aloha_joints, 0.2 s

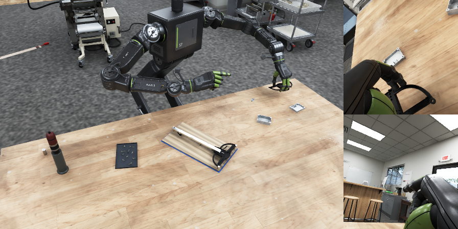R joints 39 69 -54 117 24 17 68, 460 -126 241, 30 85 -44, 53 23 81, 72, tips 15 -12 123, 15 106 124, 6 44 75, -10 40 66, -21 39 59. L joints 54 63 -61 94 66 -51 15, 539 333 58, 0 0 -100, -96 27 0, 47, tips 15 -15 124, 24 -77 125, 6 -78 125, -10 -42 57, -22 -41 52. Torso joints 361. Base. Camera 1116 -1031 907, -58 53 -62, 67 74 1
[0.944, 1.102, -1.067, 1.646, 1.144, -0.896, 0.265, 0.49, 0.015, -0.015, 0.124, 0.024, -0.077, 0.125, 0.006, -0.078, 0.125, -0.010, -0.042, 0.057, -0.022, -0.041, 0.052, 0.675, 1.197, -0.945, 2.037, 0.423, 0.299, 1.185, 0.75, 0.015, -0.012, 0.123, 0.015, 0.106, 0.124, 0.006, 0.044, 0.075, -0.010, 0.040, 0.066, -0.021, 0.039, 0.059, 0.361, 0.000, 0.000, 0.000]

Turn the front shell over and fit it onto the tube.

[0.946, 1.102, -1.067, 1.647, 1.146, -0.899, 0.265, 0.34, 0.016, -0.023, 0.124, 0.024, -0.073, 0.124, 0.006, -0.075, 0.124, -0.010, -0.042, 0.057, -0.021, -0.041, 0.053, 0.662, 1.195, -0.943, 2.036, 0.437, 0.278, 1.244, 0.75, 0.015, -0.012, 0.123, 0.016, 0.106, 0.124, 0.006, 0.044, 0.075, -0.010, 0.040, 0.066, -0.021, 0.039, 0.060, 0.361, 0.000, 0.000, 0.000]
